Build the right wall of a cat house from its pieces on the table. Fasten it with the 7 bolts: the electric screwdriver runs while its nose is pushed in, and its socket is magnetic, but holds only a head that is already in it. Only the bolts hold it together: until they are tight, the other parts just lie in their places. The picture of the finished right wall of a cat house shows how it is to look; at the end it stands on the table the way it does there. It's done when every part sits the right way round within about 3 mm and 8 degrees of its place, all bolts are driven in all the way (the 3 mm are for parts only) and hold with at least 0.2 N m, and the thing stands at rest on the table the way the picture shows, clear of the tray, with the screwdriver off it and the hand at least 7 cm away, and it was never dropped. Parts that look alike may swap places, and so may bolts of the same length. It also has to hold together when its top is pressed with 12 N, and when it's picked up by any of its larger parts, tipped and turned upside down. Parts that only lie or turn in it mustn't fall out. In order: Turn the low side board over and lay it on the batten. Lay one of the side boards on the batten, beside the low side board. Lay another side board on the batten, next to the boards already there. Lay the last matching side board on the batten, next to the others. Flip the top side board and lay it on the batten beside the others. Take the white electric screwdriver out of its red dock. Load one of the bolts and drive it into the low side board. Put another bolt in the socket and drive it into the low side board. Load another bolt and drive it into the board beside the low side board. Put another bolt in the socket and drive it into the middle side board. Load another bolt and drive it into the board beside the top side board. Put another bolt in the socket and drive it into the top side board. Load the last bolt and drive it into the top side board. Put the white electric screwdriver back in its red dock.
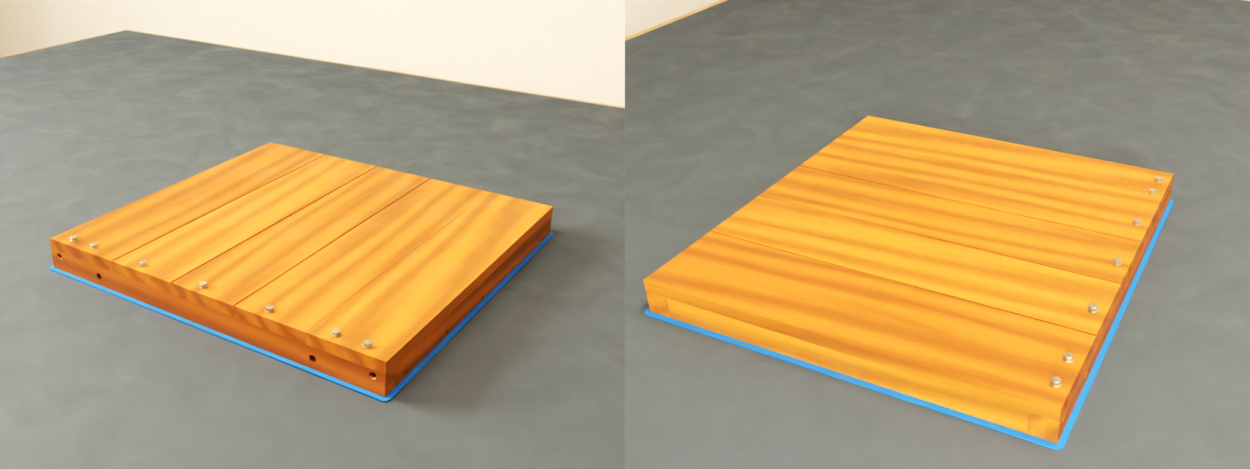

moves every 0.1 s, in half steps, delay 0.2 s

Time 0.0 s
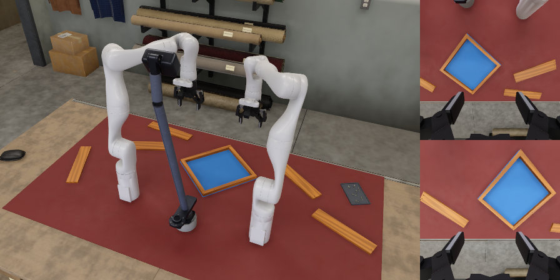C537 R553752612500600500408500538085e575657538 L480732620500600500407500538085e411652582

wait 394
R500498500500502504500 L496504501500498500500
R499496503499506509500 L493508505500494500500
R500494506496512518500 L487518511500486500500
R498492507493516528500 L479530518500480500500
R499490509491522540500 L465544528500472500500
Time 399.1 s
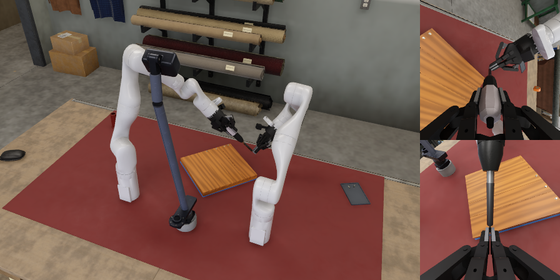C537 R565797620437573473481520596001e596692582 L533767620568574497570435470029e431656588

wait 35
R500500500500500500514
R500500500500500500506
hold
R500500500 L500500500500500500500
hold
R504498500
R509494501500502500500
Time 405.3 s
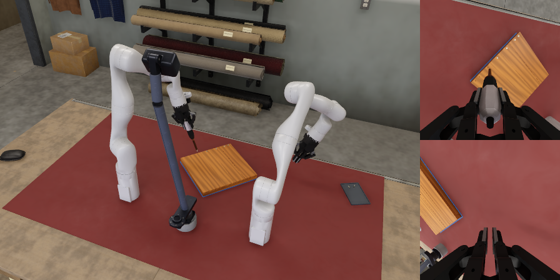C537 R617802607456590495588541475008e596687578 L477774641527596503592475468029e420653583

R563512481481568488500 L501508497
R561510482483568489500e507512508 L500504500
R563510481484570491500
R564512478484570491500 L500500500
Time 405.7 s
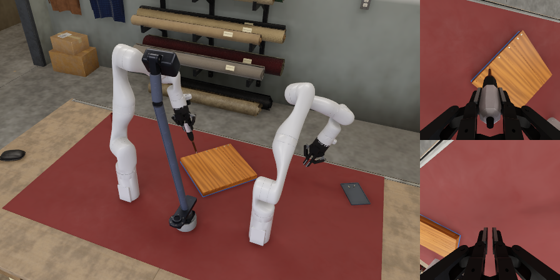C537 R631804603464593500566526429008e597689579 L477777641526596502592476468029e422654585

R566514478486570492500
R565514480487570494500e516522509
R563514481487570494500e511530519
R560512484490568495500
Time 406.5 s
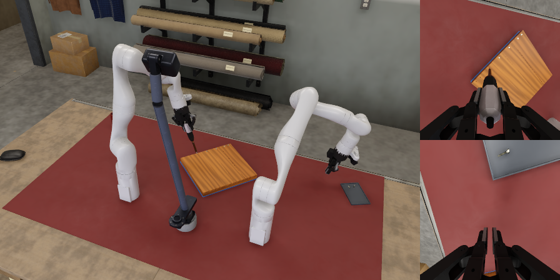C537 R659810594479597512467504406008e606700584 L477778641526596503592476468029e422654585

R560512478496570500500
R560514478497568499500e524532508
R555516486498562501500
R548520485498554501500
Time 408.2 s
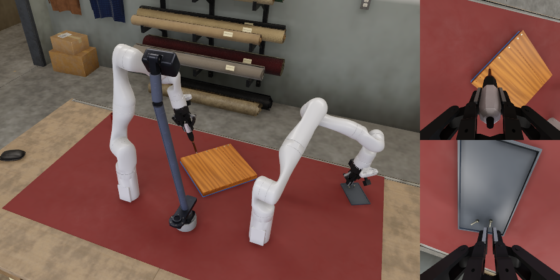C537 R683821587493598520404499471008e617712584 L477778641526596502592476468029e422654585

hold
hold
hold
hold
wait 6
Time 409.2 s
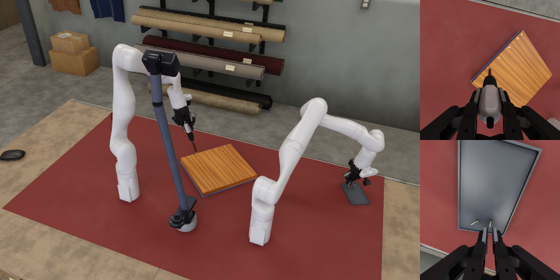C537 R683821587494598520404499471008e617712584 L477778641526596502592476468029e422654585

hold
hold
hold
hold
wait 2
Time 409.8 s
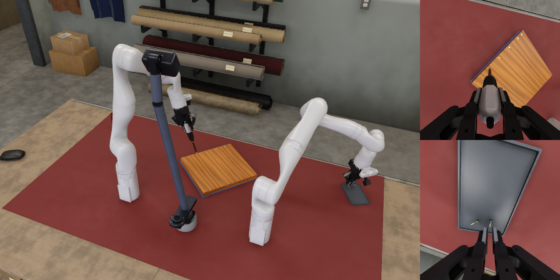C537 R683821587493598520404499471008e617712584 L477778641526596502592476468029e422654585

hold
hold
hold
hold
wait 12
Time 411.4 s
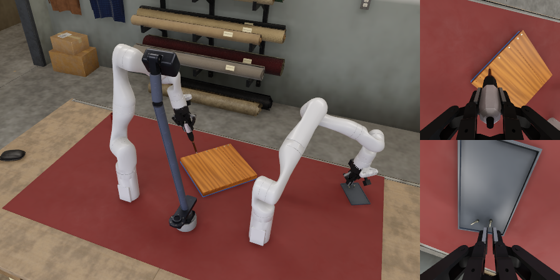C537 R683821587493598520404499471008e617712584 L477778641526596502592476468029e422654585

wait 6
L500500500
L500502500
L501504502
L501504502
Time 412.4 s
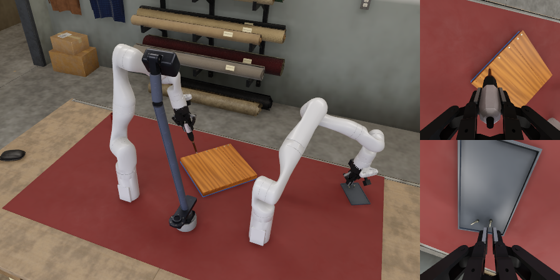C537 R683821587493598520404499471008e617712584 L477778641526596503592476468029e422654585

L501504502
hold
L498502501
hold
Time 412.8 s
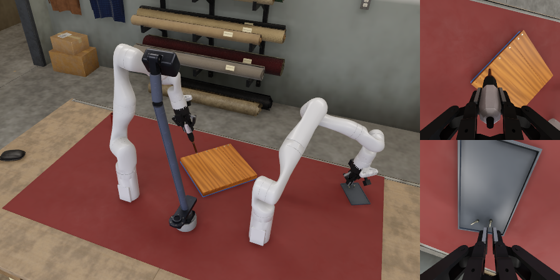C537 R683821587493598520404499471008e617712584 L478779641526596502592476468029e423654586

L496500501
hold
L503500501500500504500
L511498502499500509500
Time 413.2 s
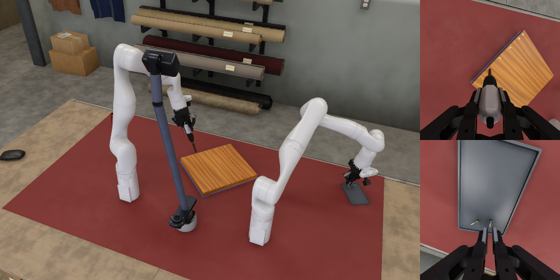C537 R683821587493598520404499471008e617712584 L477779641526596502592476468029e423654586

L524498502500500517500
L530496502499500522500
L536498504498500524500
L534498505498500522500
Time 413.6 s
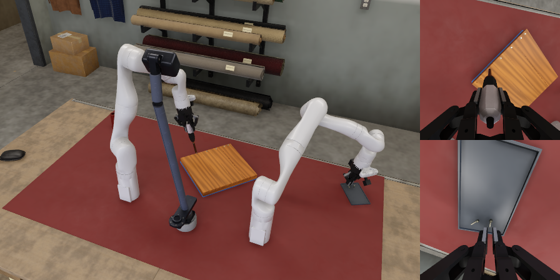C537 R683821587494598520404499471008e617712584 L481779642516599502594485468029e430655587

L531498503499500520500
L526496501499500515500
L515498501499500509500
L506500500
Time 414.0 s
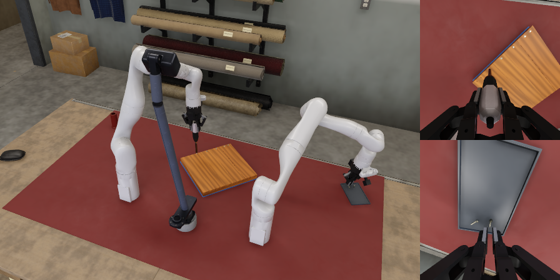C537 R683821587494598520404500471008e617712584 L488778642502600500595498469029e441659590

hold
hold
hold
hold
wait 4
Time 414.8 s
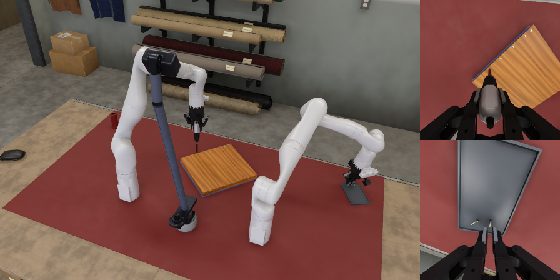C537 R683821587493598520404499471008e617712584 L488779642501600500595499469029e442660591

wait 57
R500502500495506498500
R501502502486510497500 L500502500
R498506505477516496500 L501506502
R501508502472520493500 L501510502
R499512503476516494500 L500508500
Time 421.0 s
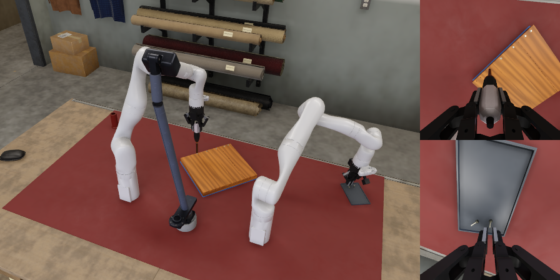C537 R683821587496599514403499476008e615713586 L489779642501600500595499469029e442660591

R500512500486508497500 L500506500
R502510499 L500508500
R501508502 L500512500
R501506502500500500500 L500514500
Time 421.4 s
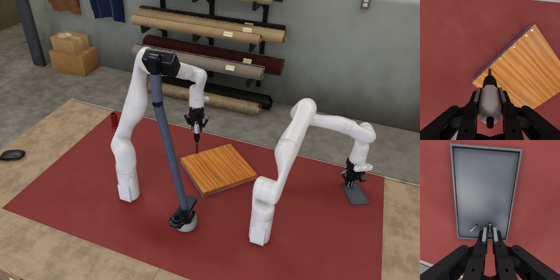C537 R683824587500600500401500485008e609719593 L489780642501600500595499469029e443660591

R499504498 L500514500
hold
L497512499
hold
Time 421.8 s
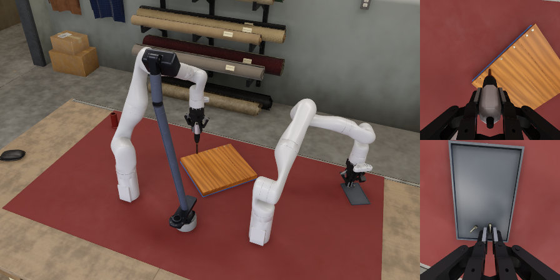C537 R683824587500600500401500485008e609719594 L489781643500600500595500469029e444660592

R500502500500500500495
hold
L500510500
R500502500500500500495
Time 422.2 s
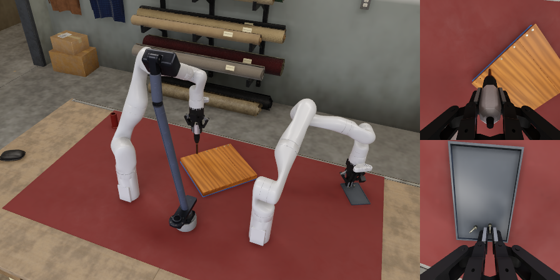C537 R683824587500600500401500485005e609719593 L489781642501600500595499469029e444660592

hold
hold
hold
L500510500
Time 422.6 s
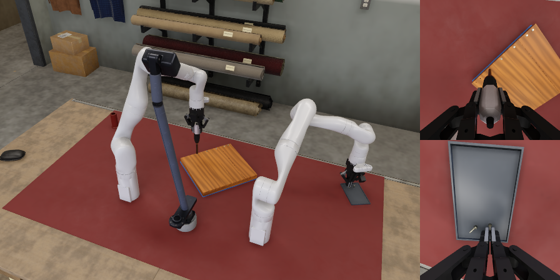C537 R683824587500600500401500485002e609719593 L489781642501600500595499469029e444660592

R500498500
R500490500
R500482500 L500510500
R503478501
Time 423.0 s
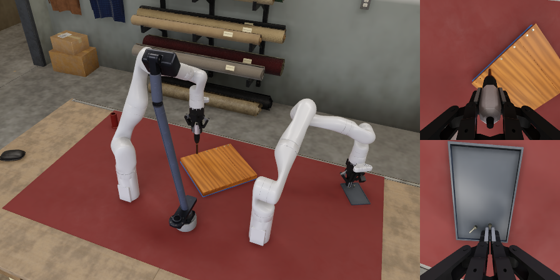C537 R683824587500600500401500485002e609719593 L489781642500600500595499469029e444661592

R501484502
R500492500
L497510499
hold
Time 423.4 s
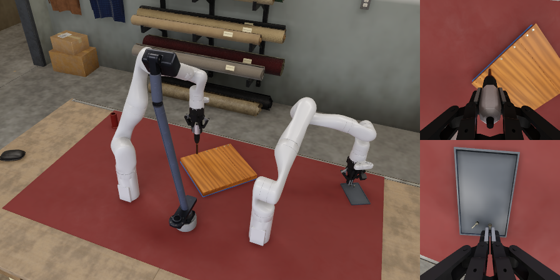C537 R683821587500600500401500485002e608717593 L489782642500600500595500469029e444661592

hold
hold
L500510500
hold
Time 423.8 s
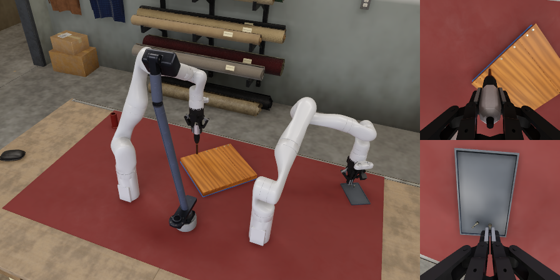C537 R683820587500600500401500485002e608717593 L489782642501600500595499469029e444660592

L499510498
L499510498
hold
hold
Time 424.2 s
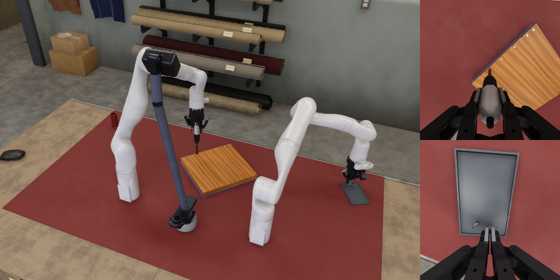C537 R683820587500600500401500485002e608717593 L489782642501600500595499469029e444660592

L500510500
hold
hold
hold
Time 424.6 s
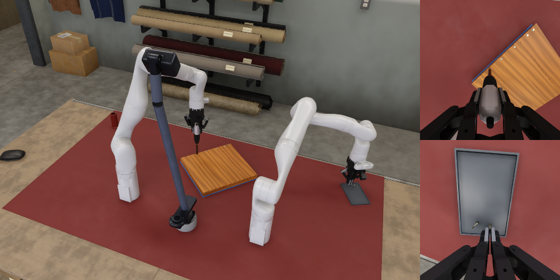C537 R683820587500600500401500485002e608717593 L489782642501600500595499469029e444661592

hold
L499510498
hold
L499510498
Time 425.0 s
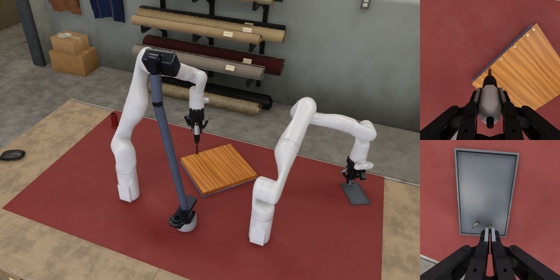C537 R683820587500600500401500485002e608717593 L489782642500600500595499469029e444661592

hold
hold
hold
L500510500
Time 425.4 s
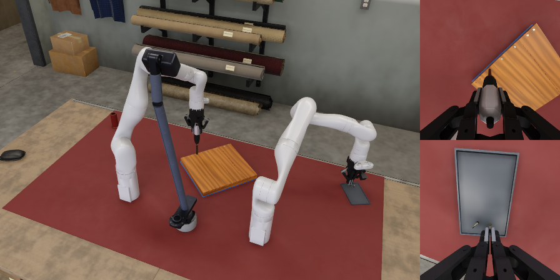C537 R683820587500600500401500485002e608717593 L489782642501600500595499469029e444661592

hold
hold
L499510498
hold
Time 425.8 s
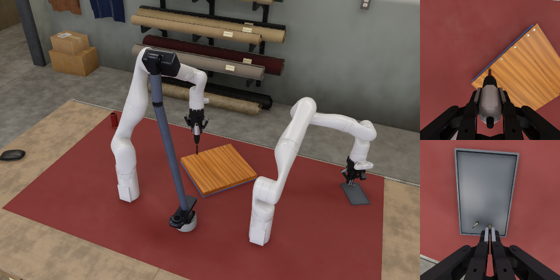C537 R683820587500600500401500485002e608717593 L489783642500600500595499469029e444661592

hold
L500510500
hold
hold
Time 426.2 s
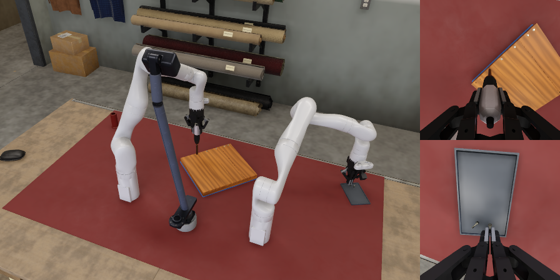C537 R683820587500600500401500485002e608717593 L489783642501600500595499469029e444661592

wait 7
L500504500
L500498500
L500492500
L498484501e496496489
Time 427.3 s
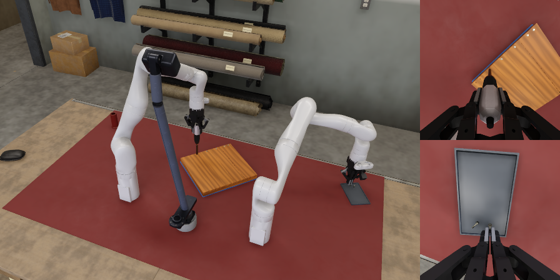C537 R683820587500600500401500485002e608717593 L489782642500600500595500469029e444661592

L498468501
L498452501
L499460498
L500472500
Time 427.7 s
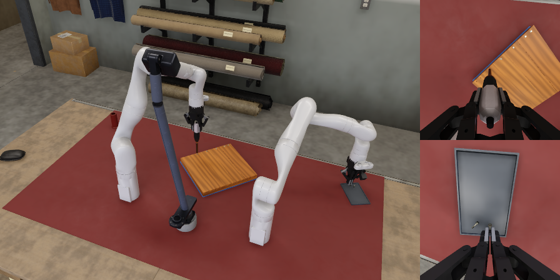C537 R683820587500600500401500485002e608717593 L488777643501600500595499469029e443660590

L502484499
hold
hold
hold
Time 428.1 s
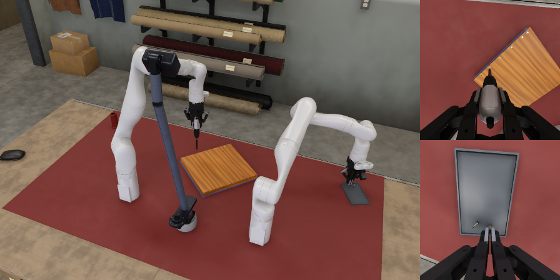C537 R683820587500600500401500485002e608717593 L488773642501600500595499469029e440659589

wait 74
R498500501500498500500 L503498501498500501500
R492498501500492500500e493500505 L511498500495500498500
R482496502503484501500 L523500500490500495500
R470494507505472502500 L539500501484500491500
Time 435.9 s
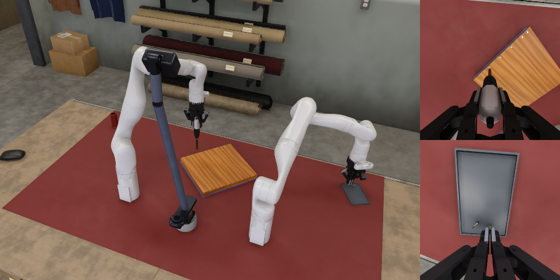C537 R683821587500600500401500485002e608717593 L489773642501600500595499469029e441659589

R458492507506460504500e481458488 L556500503476500487500
R442488511506446504500e483430470 L572500505468500484500
R434486512508438504500e488406449 L587500504463500480500
R428484514508432505500e497398429 L596500505458500477500
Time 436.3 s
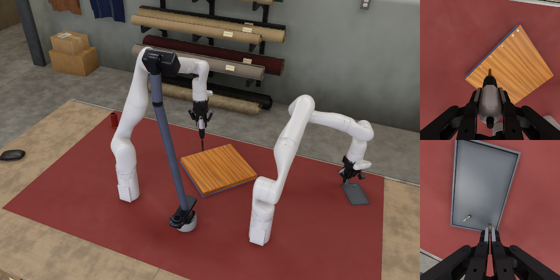C537 R675819588497600503408499462002e604708590 L498773643508599486595488470029e448664599

R424484513508428505500e506406419 L599502504455498476500
R423482516510428505500e509416416 L599502504455498476500
R426484514512430504500e515428413 L597500503457500475500
R431486510514432503500e522442415 L589500503462500478500
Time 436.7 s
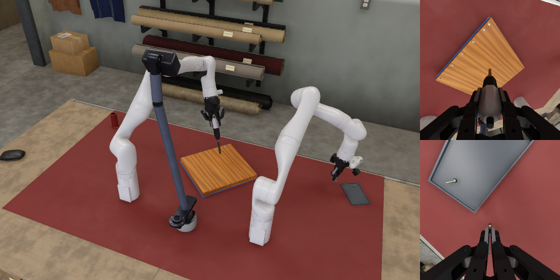C537 R660816591491599507438500421002e605688574 L518773643522588458591466477029e458678620

R434486512514436503500e521454424 L578502503465498481500
R434486512515438501500 L565500504470498483500
R432486512515436501500 L554502501475498486500
R432488512517436500500 L543500501481498488500
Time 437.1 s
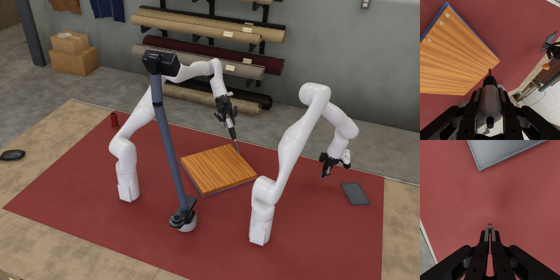C537 R648814593486599510477506403002e608680562 L534773644532573439586451486029e463692633

R432486512518438502500 L530498500486500492500
R434488512518438502500 L518498504492500495500
R434488512519438499500 L509498501494500496500
R434490512519440499500
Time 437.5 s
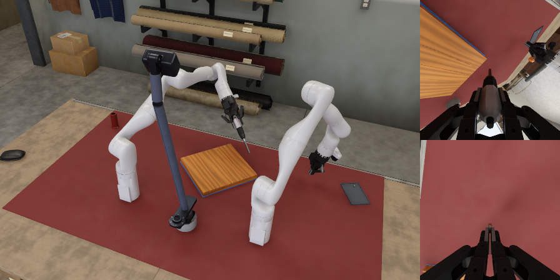C537 R632811596480597514528519406002e607674552 L544773645537560429582443494029e466706642

R434488512521440499500
R434486512523440498500
R432486512525438497500
R433486514524438495500
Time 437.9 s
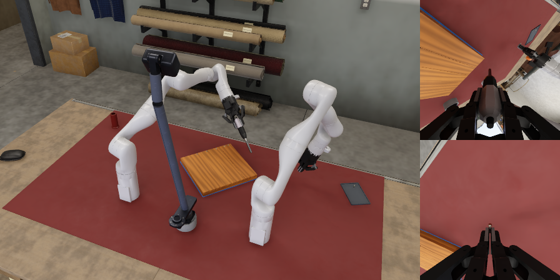C537 R618809598474595517566530431002e607671547 L544773645538558428581441495029e466706643

R431490515524438495500
R430488513526438497500
R428488514528438496500
R428484514530440493500
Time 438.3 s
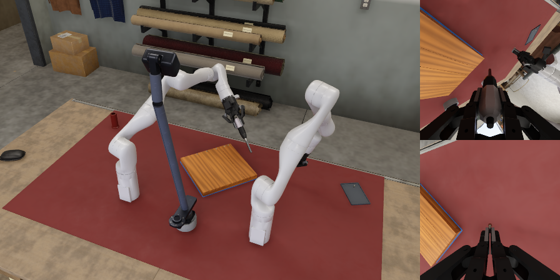C537 R603806602469593521590536474002e608669542 L544773645538558428581441495029e466706643

R426484514530438493500
R428484514531438493500
R426484512534436494500
R425484511536438493500
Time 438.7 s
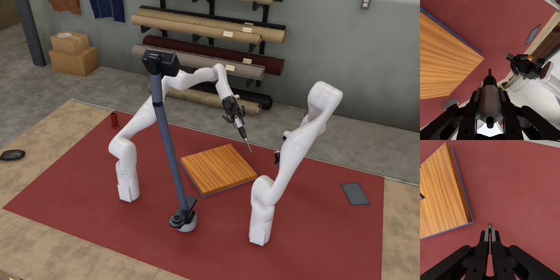C537 R590803604464590524593533517002e609669538 L544773645538558428581441495029e466706643

R430486513533442492500
R435488515528448494500
R445490518522460496500
R455494517518470498500
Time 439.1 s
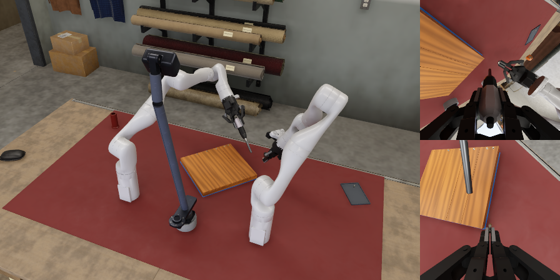C537 R575800607458586528576517563002e613670535 L544773645538558428581441495029e466706643

R467496514512480498500
R478498510506490498500
R490498508502496499500
R495500504
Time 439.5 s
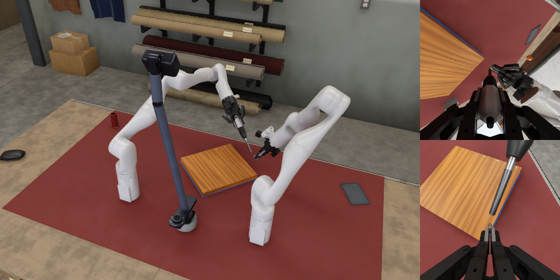C537 R565799611454584528558505581002e615673538 L544773645538559428581441495029e466706643

R499500503
hold
hold
hold
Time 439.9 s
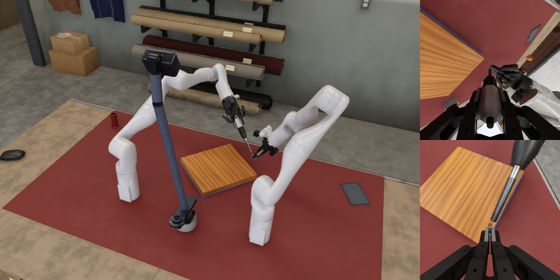C537 R563799611453584528558505582002e615673539 L544773645538559428581441495029e466706643

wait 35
R501498502
R499496503
R498494505499500498500
R496494506
R498496505
